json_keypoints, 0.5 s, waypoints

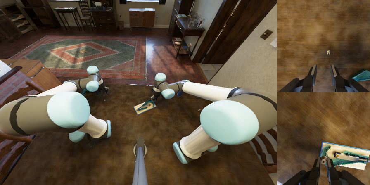R 427 -125 110, -1 -1 -100, -64 77 0, 14. L 452 386 134, 0 0 -100, 1 100 0, 35. Camera -85 5 857, 61 4 -79, 6 -100 0
{"right": {"points": [428.4, -123.5, 230.1, 438.0, -137.7, 110.1, 416.1, -111.5, 110.1]}, "left": {"points": [451.7, 386.4, 254.0, 452.4, 413.6, 134.0, 451.8, 359.0, 134.0]}}

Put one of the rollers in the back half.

{"right": {"points": [433.9, -105.5, 203.9, 439.8, -113.2, 83.9, 426.4, -98.4, 83.9]}, "left": {"points": [437.4, 408.3, 190.1, 438.3, 436.3, 70.3, 437.8, 381.7, 69.9]}}
